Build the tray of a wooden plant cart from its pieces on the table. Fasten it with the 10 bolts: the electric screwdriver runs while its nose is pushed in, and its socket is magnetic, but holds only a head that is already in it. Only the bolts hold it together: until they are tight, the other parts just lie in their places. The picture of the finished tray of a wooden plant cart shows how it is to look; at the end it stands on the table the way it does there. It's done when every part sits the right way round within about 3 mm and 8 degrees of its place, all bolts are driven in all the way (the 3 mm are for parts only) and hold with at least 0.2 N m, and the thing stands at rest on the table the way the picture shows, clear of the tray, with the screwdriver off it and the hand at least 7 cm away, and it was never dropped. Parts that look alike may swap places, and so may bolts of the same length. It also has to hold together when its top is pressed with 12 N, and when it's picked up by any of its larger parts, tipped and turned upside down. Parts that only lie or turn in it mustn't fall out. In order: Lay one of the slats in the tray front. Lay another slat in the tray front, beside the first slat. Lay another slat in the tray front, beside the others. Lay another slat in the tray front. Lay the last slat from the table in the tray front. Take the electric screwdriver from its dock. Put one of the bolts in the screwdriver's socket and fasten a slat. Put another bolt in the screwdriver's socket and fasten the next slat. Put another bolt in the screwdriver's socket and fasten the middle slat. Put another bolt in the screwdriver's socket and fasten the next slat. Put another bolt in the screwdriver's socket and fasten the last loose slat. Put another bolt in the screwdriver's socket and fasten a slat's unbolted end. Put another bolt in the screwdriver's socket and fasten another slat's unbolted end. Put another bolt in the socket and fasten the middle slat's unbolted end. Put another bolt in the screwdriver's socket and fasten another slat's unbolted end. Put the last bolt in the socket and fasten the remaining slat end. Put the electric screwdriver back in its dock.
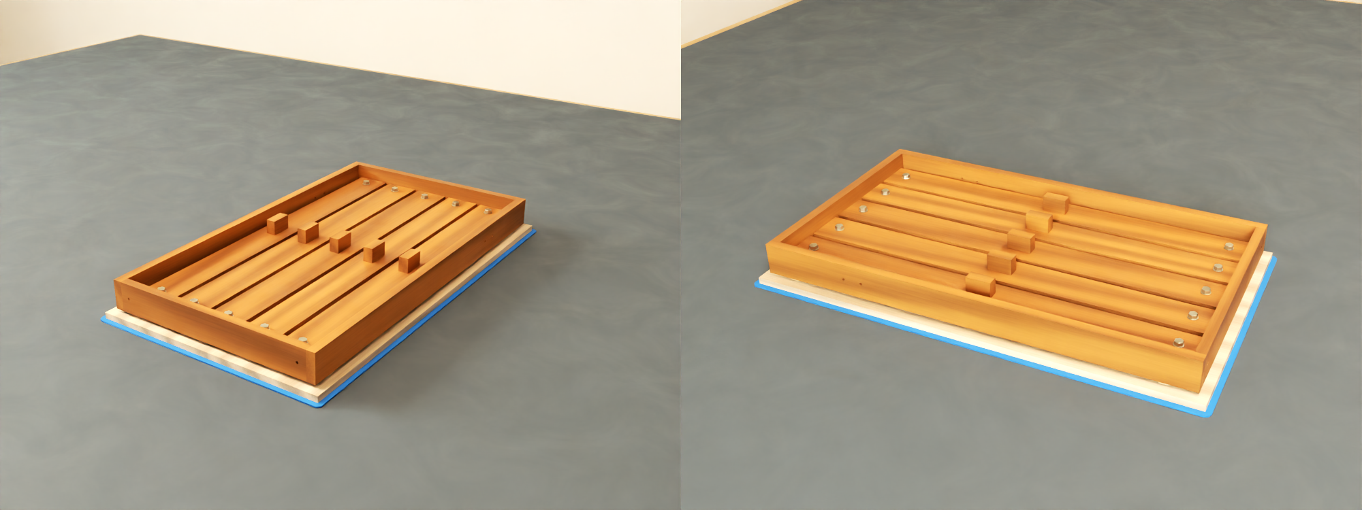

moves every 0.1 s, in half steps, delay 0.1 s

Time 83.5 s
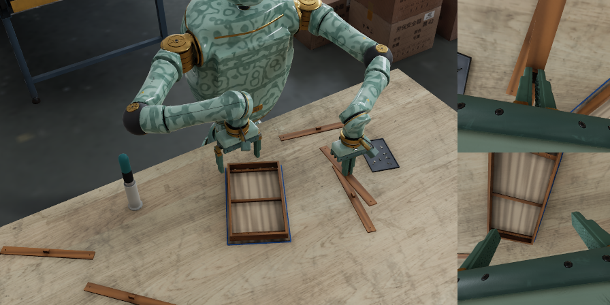C544 R488791542500600500412500453110e419753552 L572824556498600494406496467007e602764628

L466510458495544496500
L480506471496530498500
L490506484498518499500
L496502494
hold
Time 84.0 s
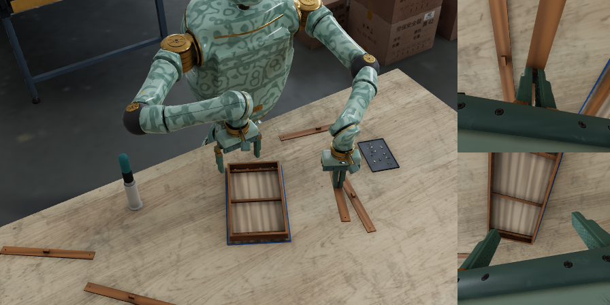C544 R488791542500600500412500453110e419753552 L564826547498600493400498499007e591767620

L502498501
hold
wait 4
B499498500
B496491500
B491483501
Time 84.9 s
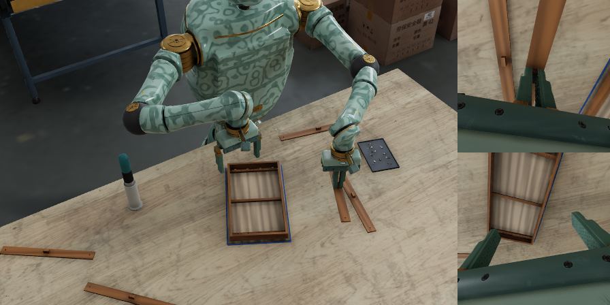C544 R488791542500600500412500453110e418753552 L564826547498600492400498498007e590767620

B487475501
B484469501
B481464501
B479460501
B478458501
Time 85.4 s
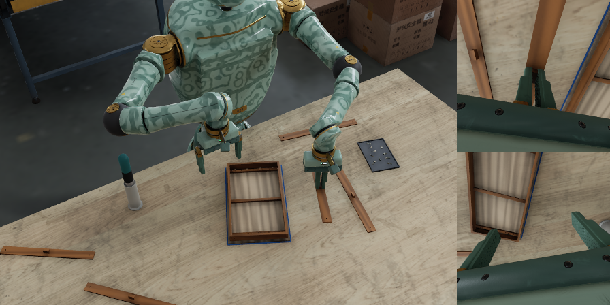C544 R472791541500600500412500452110e402753552 L548826547498600492400498498007e574767620

B479458501
B480460501
B482464501
B484470501
B488477501
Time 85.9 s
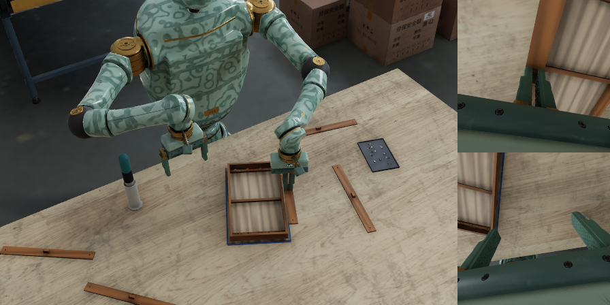C544 R448791541500600501412500452110e378753551 L524826547499600492400498498007e549767620

B492485501
hold
hold
hold
hold
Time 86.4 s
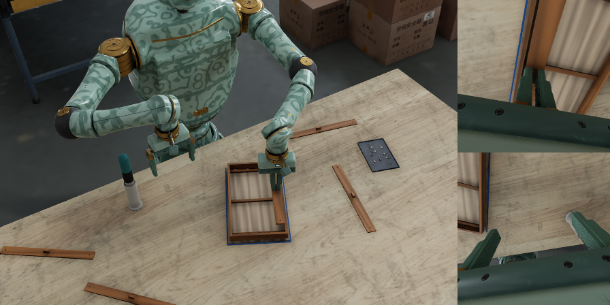C544 R440791541500600500412500452110e371753551 L516826547499600492400498497007e542767620

hold
hold
hold
hold
hold
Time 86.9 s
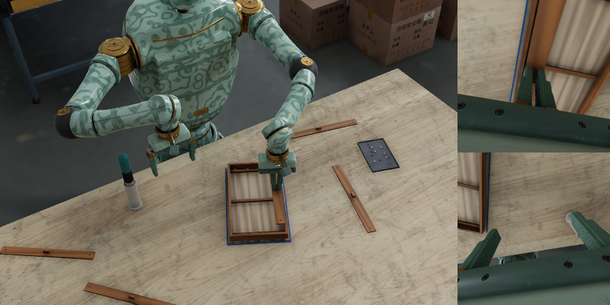C544 R440791541500600500412500452110e371753551 L516826547498600492400498497007e542767620

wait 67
L499504502
L497514503
L497522503499502497500
L498524504
L498524504
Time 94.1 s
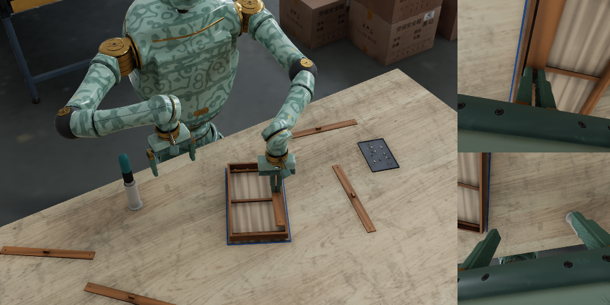C544 R440791541500600500412500452110e371753551 L516829547499600492400499498007e541769620

L500520504
L500514504502500501500
L499510506504500500500
L499510506504500500500
L499510502506500501500
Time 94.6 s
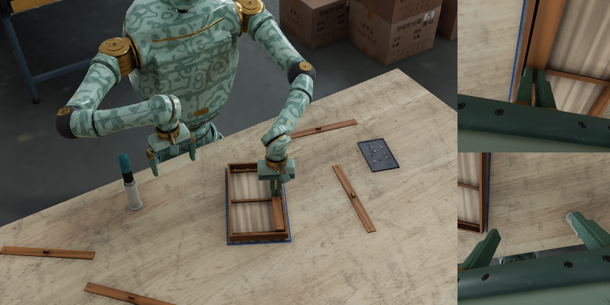C544 R440791541500600500412500452110e371753551 L516834548499600494400499498007e540771620

L499510502506500501500
L499508502504500500500
L499508502504500500500
L500508500504500500500
L500506500
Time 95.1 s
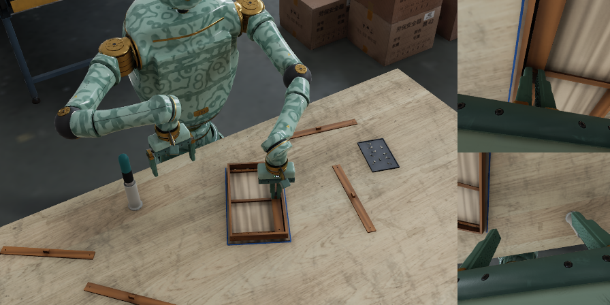C544 R440791541500600500412500452110e371753551 L516837548499600499400499498007e537772618

L500504500
L502506501
hold
L502506501500500500515
L502506501500500500508
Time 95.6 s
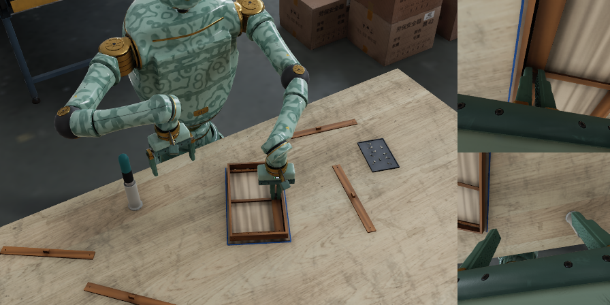C544 R440791541500600500412500452110e371753551 L516838548499600500400499498007e535772618

L504504502
hold
hold
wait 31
L504504502500500500486
hold
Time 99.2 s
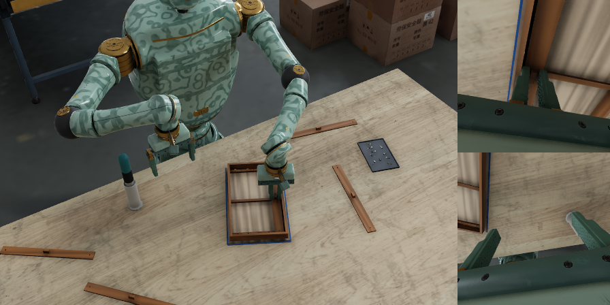C544 R440791541500600500412500452110e371753551 L516838548499600500400499498014e535773618

hold
hold
hold
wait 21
L502502501503500499500
L502500501
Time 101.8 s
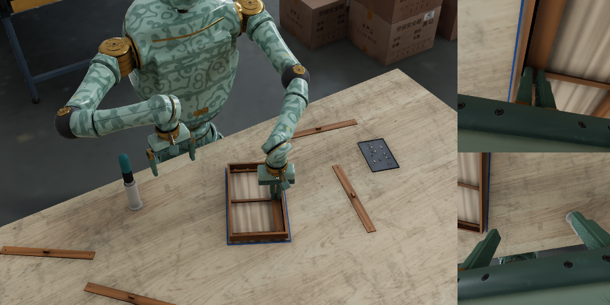C544 R440791541500600500412500452110e371753551 L516838548499600500400499498007e536773618

L500496500504500500500
L500494500
L499492502504500500500
L500490500504500500500
L500490500504500500500
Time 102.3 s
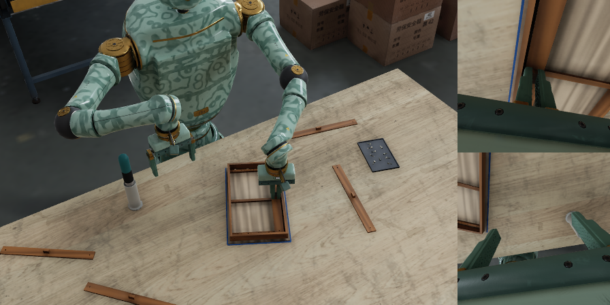C544 R440791541500600500412500452110e371753551 L516837548499600504400499498007e534772617

L499492502504500500500
L499498502504500500500
L498504499504500500500
L497506501
L499506502
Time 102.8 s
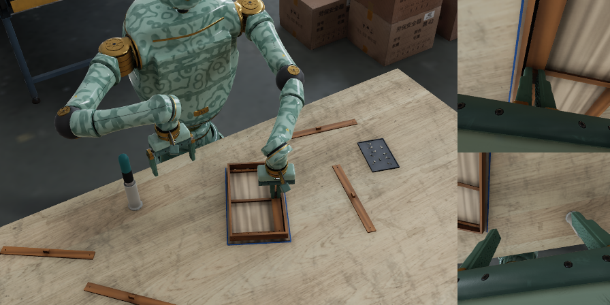C544 R440791541500600500412500452110e371753551 L516836548499600507400500498007e531771615

L501506503
L501504503502502501514
L499504502502500501508
hold
hold
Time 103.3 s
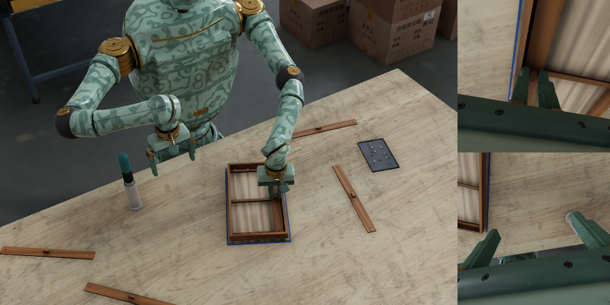C544 R440791541500600500412500452110e371753551 L516837548499600507400499498015e531771615

hold
hold
hold
L500498500
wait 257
R496500500500502500500 L499496502
R486502496500508500500 L499492502
R475506493500514500500 L501484503
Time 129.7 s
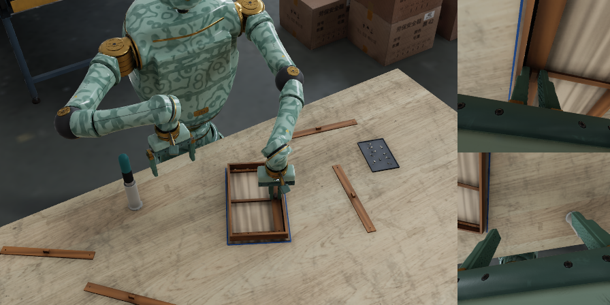C544 R440791541500600501412500452110e370753551 L516837548499600507400499498015e530771615

R460510486500524500500 L502472505500496500500
R445514482500534500500 L506460511500490500500
R429518477500542500500 L512450523501482498500
R417520474499548502500 L519446535499472497500
R413518470499550502500 L528448550499462497500e570464538
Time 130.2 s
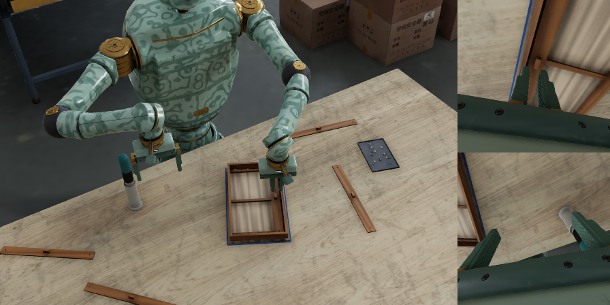C544 R427795536500600501403501478110e359755556 L517828551499600507400500490015e537767617

R414518468500552500500 L534456566501456498500
R414518468500554500500 L541466575500454500500
R412518467499552502500 L544476581499452497500
R415516470499550502500 L545484584499450497500
R414514472499552502479 L547490585500450500500
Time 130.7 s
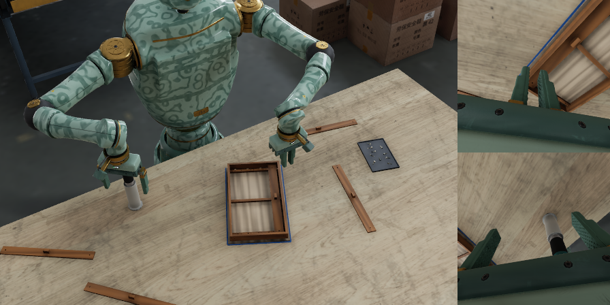C544 R403800527500600501404500528110e343756566 L527818568500600505413502451015e558759632

R412516471499552502500 L549490586500450500500
R410518471499552502460 L549492586501450498535
R408520470497552501471 L549496586501450498500
R408522470498552499500 L549498586500450500537
R410522471500552500500 L549500586500450500500
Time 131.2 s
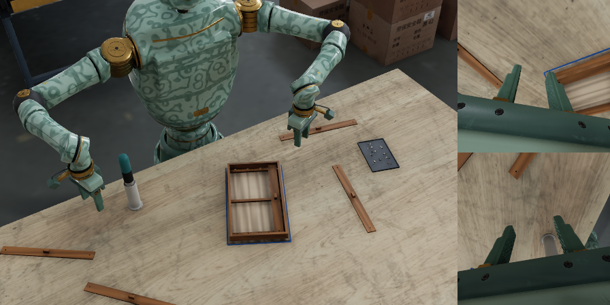C544 R378805519500600500429500571060e333754576 L541815591499600503445502417050e572754655

R412524471499552502500 L549504586500450500500
R413528470499552502500 L549508586500452500500
R415530469499552502500 L549510586501452498500
R419534470499552502500 L545514584501450498500
R427534472497548501500 L542518578498454499500
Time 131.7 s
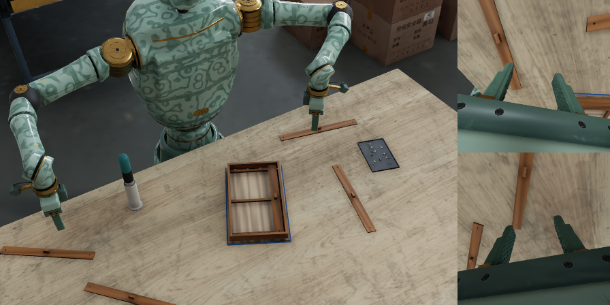C544 R353813511500600501473499596060e331753579 L555817615499600501489501401060e578753682

R438532477497540501500 L534518566498462499500
R450526484500534500500 L528516554500468500500
R467520490500524500500 L520512538502478501500
R482514492499514502500 L513508524500486500500
R491506496
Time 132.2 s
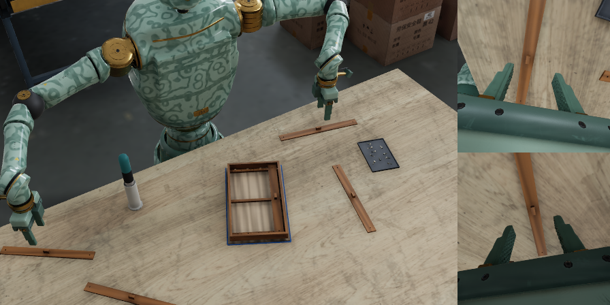C544 R338821505501600500509500600060e333756577 L564821631499600500523500403060e576753701

hold
hold
hold
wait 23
R500500500500500500482
R502506501
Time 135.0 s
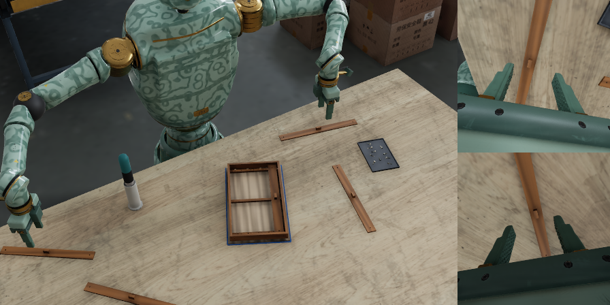C544 R336822505500600500512500599060e333756576 L565822632499600500525500403060e576753703

R504516502500500500472
R505532502
R507548503
R507556503
R508554501
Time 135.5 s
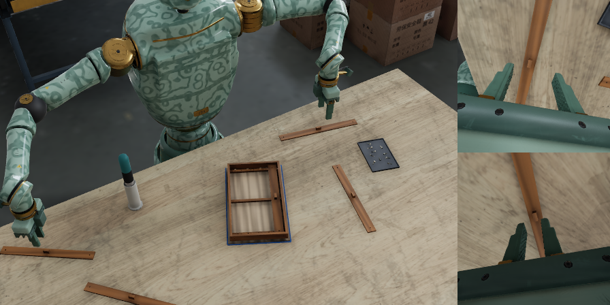C544 R338829505500600500512500599023e334759575 L565822632499600500525500403060e575753703

R508544501
R503534503
R501524503
R500516500
hold
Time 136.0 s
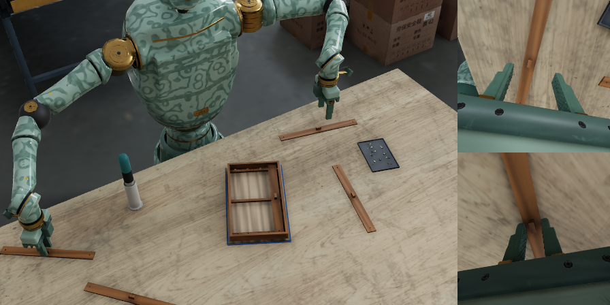C544 R339841506500600500512500599023e336763574 L565822632499600500525500403060e575753703

R498502499
R500500500500500500477
hold
hold
hold
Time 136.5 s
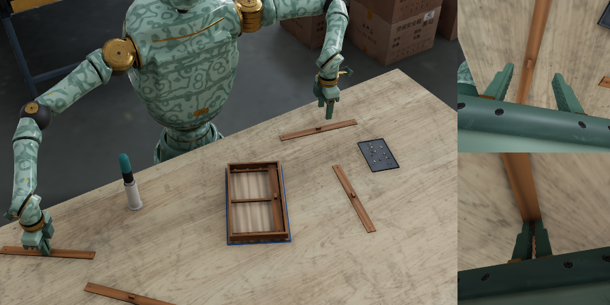C544 R339842505500600500512500599007e337764574 L565822632499600500525500403060e575753703

hold
hold
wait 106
R499496502
R497492501
R498484499
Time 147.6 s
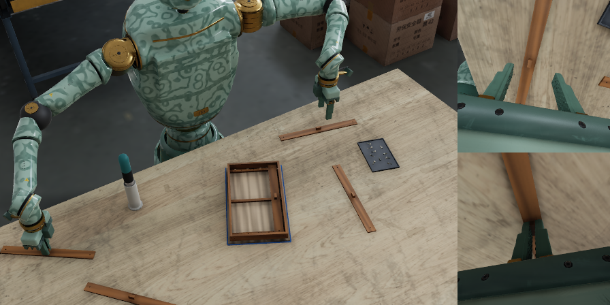C544 R339841505500600500512500599007e337764574 L565822632499600500525500403060e576753703

R500472500500498500500
R501458503500496500500
R501442503500490500500
R501428503500480500500
R501418503501472498500
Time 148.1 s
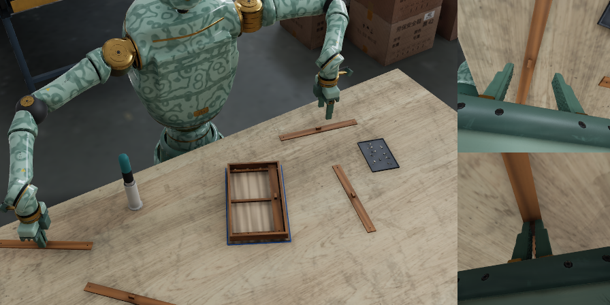C544 R339830505499600500505500600007e334759575 L565822632499600500525500403060e576753703

R498410504503464499500
R498402504502456501500
R497396503502452501500
R497394501503452499500
R496398498503452499500
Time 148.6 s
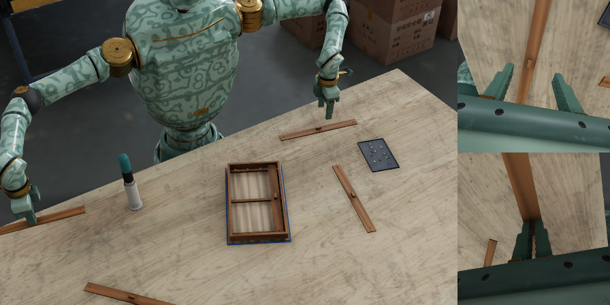C544 R339803506500600500467499594007e332753578 L565822632499600500525500403060e576753703

R500404496502450501500
R507410499500450500500
R523420504501450498500e513474486
R538432508503450499500
R555450514502450501500
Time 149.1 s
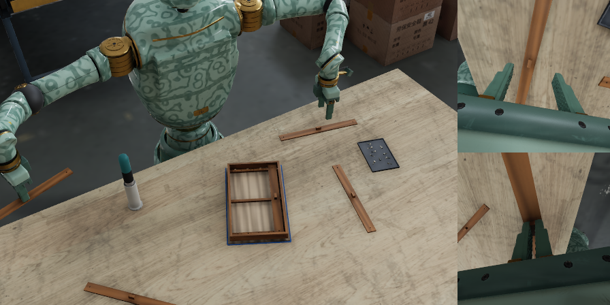C544 R342778506500600501427500568007e335748574 L565821632499600500525500403060e575753703

R571470519503450499500e503482497
R586482523503448499500 Le502502501
R593490527501450498500e506484496
R600496525502450496500 Le501508503
R597492528502450496500e514480489
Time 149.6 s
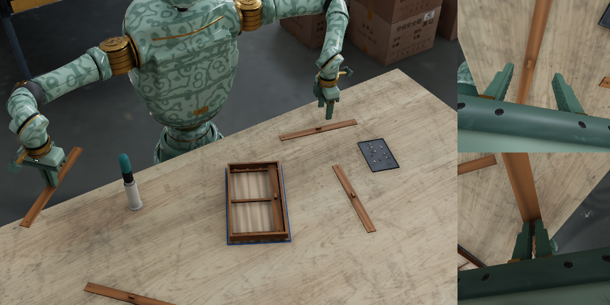C544 R364772511499600502403499526007e337744572 L565821632499600500525500403060e575752702

R597500528503450497500 Le501508503
R599494529502450496500e524482480
R597502528502452496500 Le500508500
R600496527502452496500e534484474
R599504525502452496500
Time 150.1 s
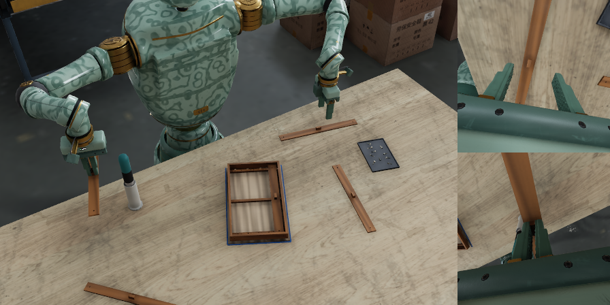C544 R391772519500600503402500479007e343741567 L564822632499600500525500403060e575752702

R601498524502450496500
R600502527502450496500
R600502525502452496500
R602500526502452496500
R603498529500452496500
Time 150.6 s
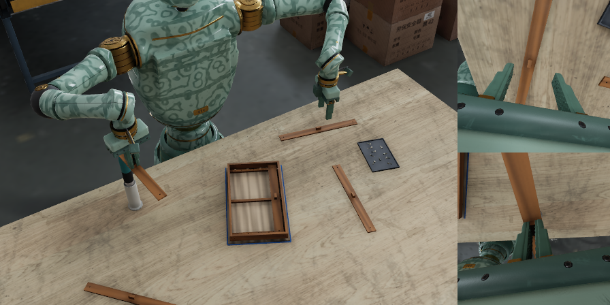C544 R419772526499600505423503436007e356738558 L565822632499600500525500403060e575752702

R600500527500452496500
R597500524502452496500
R599500525502452496500
R601498528502452496500
R602498531502450496500
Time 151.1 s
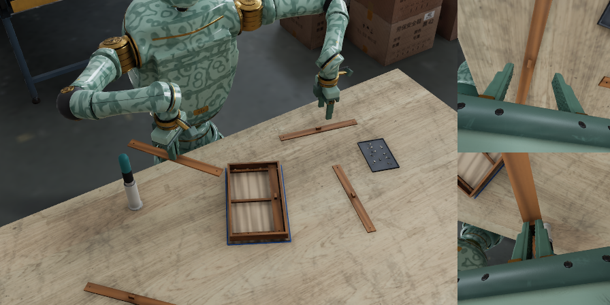C544 R446772533499600505460505408007e377735551 L565822632499600500525500403060e575752702

R601500530501450494500
R596502530501452494500
R599502529500452496500
R601500528500452496500
R601500528502452496500
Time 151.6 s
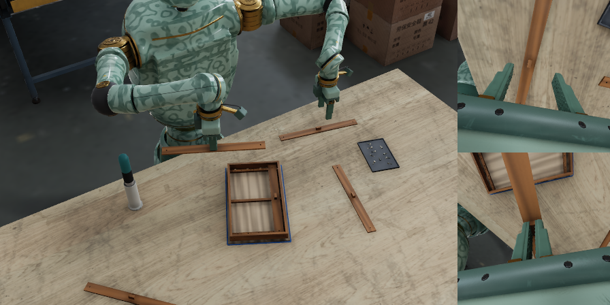C544 R474772541499600506508506400007e402732550 L565822632499600500525500403060e575752702

R597500528502452495500
R593502527501452494500
R586514523501450494500e584510533
R577530519501450494500
R558550513501450494500
